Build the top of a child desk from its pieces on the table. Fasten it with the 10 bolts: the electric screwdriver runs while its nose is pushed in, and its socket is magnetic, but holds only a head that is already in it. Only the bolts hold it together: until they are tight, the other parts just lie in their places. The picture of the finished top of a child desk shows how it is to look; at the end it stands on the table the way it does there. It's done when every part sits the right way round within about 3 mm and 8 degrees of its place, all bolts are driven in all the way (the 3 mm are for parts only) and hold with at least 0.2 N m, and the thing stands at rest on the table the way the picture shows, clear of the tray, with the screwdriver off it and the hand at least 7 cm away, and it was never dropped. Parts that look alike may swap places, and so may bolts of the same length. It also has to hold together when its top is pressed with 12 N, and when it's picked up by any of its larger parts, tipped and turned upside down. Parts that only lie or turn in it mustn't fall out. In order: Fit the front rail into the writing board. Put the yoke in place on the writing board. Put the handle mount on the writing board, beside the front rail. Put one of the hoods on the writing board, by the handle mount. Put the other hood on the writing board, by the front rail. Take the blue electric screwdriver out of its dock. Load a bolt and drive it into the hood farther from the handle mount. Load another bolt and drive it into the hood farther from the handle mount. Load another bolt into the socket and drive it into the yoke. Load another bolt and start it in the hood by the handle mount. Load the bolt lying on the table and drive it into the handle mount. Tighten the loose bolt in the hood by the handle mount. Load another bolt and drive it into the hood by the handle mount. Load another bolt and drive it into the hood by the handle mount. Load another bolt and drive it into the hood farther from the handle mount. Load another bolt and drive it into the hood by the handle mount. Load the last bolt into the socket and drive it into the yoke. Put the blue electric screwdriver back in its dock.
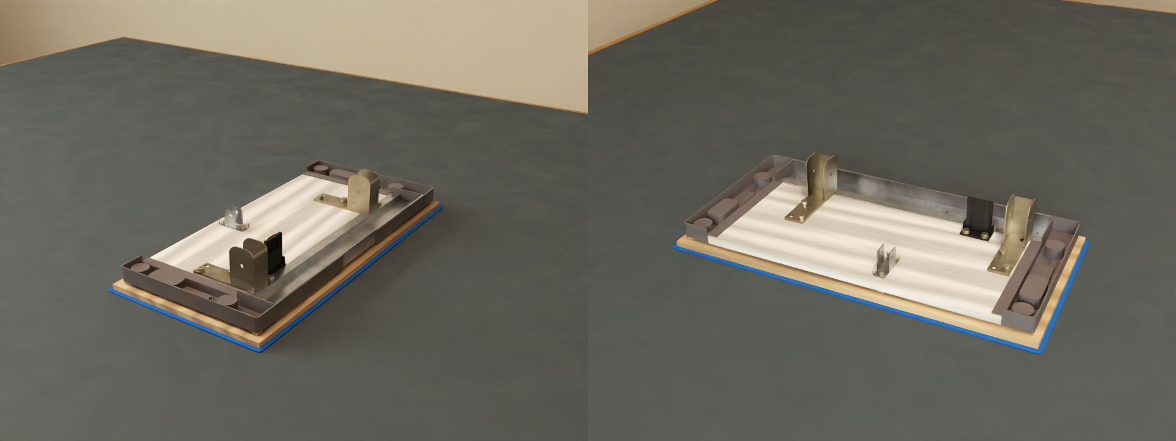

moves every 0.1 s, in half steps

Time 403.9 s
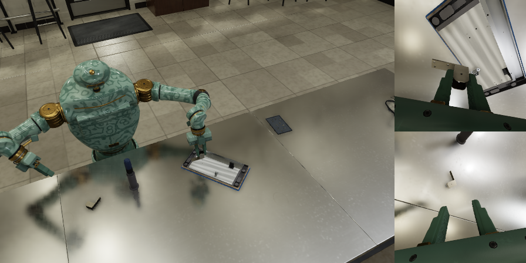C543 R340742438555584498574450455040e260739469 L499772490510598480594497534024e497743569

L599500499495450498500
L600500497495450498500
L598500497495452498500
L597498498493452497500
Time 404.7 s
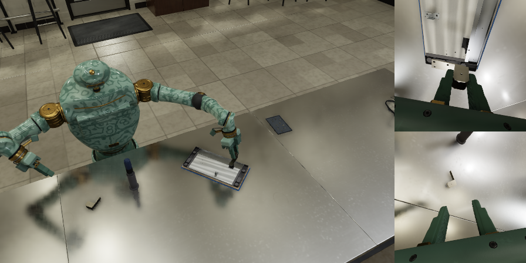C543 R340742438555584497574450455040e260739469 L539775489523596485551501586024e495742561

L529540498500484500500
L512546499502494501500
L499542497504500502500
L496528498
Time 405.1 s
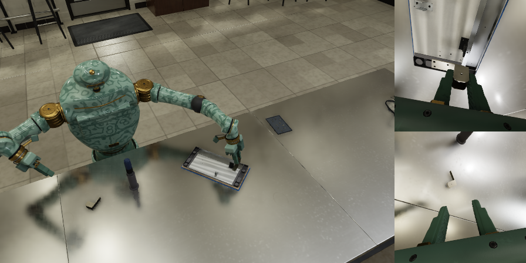C543 R340742438555584498574450455040e260739469 L542784489523597488547500588024e494745558

L497514501
hold
L497500501
hold
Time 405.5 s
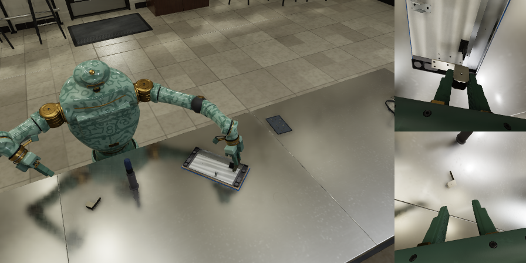C543 R340742438555584498574450455040e260739469 L542785489523597488547500588024e494746558

hold
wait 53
L502504501
L503512499
L504520500
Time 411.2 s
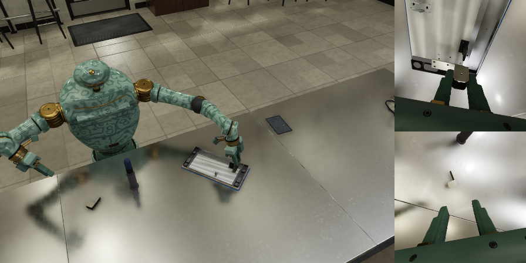C543 R340742438555584498574450455040e260739469 L542787489523597488547500588024e494746558

L506526501499498502500
L504526500
L502520501
L500512500
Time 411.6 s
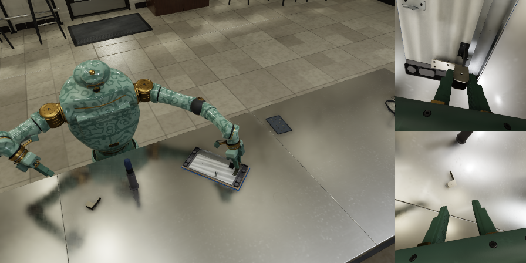C543 R340742438555584498574450455040e260739469 L543792489522597488546501589024e494748557

L499510502
L497506501
L499504502
hold
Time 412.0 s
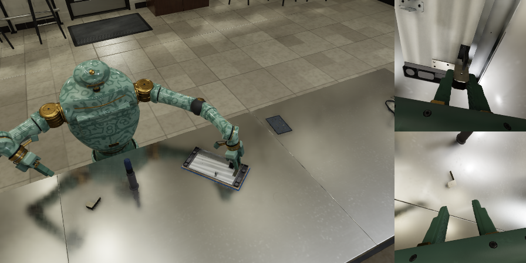C543 R340742438555584498574450455040e260739469 L543794489522597487546501589024e494749558

hold
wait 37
L500502500502500501514
L500502500502500501509
L500500500
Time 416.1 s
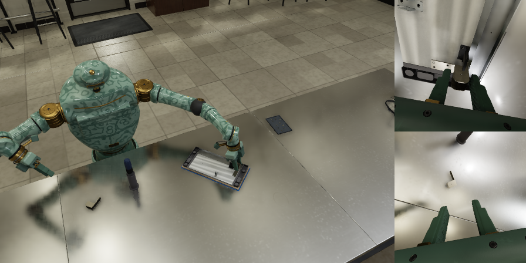C543 R340742438555584498574450455040e260739469 L543794489522597488546500589033e494749557

hold
R496502498500502500500 L499494502
R490508493503508499500 L497492501
R478516486508516497500 L496484500
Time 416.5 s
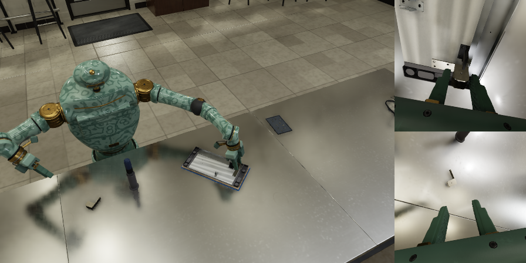C543 R338743437555584497572451451040e259740469 L542793489522597488546500589033e494749557

R464526477512524497500 L495472502
R453536468517534497500 L489462506
R441544460521542497500 L476456509
R436548458522546495504 L456456509500500500504
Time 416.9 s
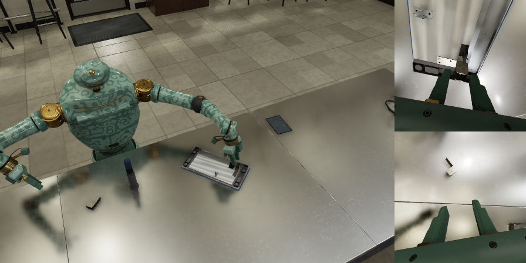C543 R328752429556583493554458427040e251740477 L538785490522597488546500589033e495746559

R434552457522548495500 L432462509
R433552454524548496500 L414470511
R435550455524548496497 L405474516
R434552457522548495500 L399476518502500501503
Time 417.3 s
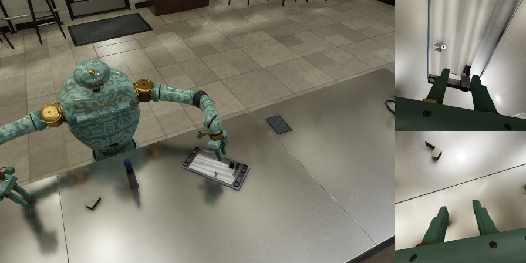C543 R313763419556582488521472406041e245739484 L520778492523597488546500589040e497744567

R435550459522548495500 L399476518
R433552459523548497500 L399476518
R434554457523548497500 L399478515
R436552458521544497500 L399478515
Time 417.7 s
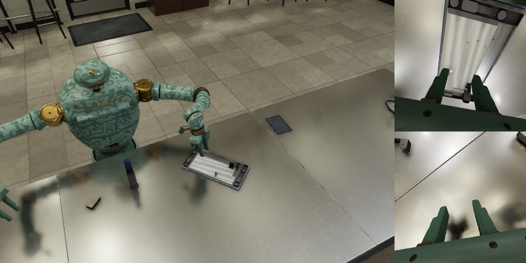C543 R298775409553583483485489402041e244738487 L498773496523597488546500589040e497741571

R443546461520540496500 L398478517
R457534469515532496500 L405478516
R472522480510522498500 L416478515
R485512489504512500500 L429482511
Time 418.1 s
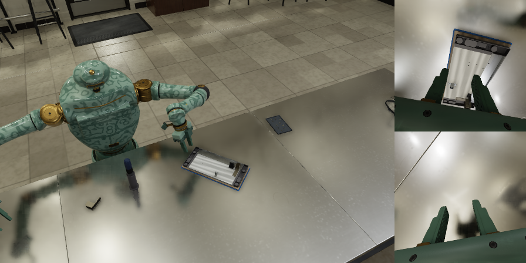C543 R290782403552583480465500406041e245740485 L478768499523597488546500589040e497735568

R495504496 L450488508
L472494505
L488496503
hold
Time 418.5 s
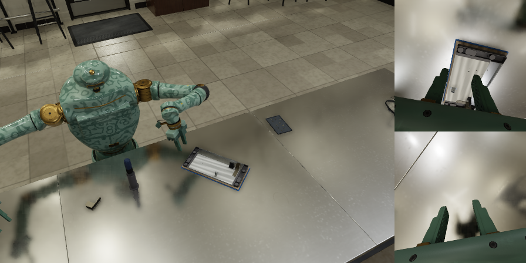C543 R290783403552583480464500407041e245741485 L473767500522597489546499589040e497733566

hold
hold
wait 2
B500504500
B500512500
